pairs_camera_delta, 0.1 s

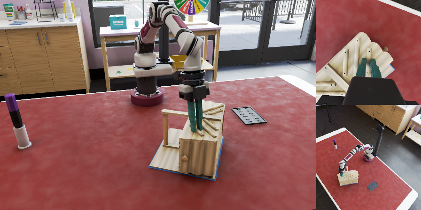R 117 67 783, 11 95 30, -91 21 -35, 10. Camera 570, -2 -89 -45

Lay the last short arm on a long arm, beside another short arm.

position x=+0 y=+1 z=+0 grip=+14
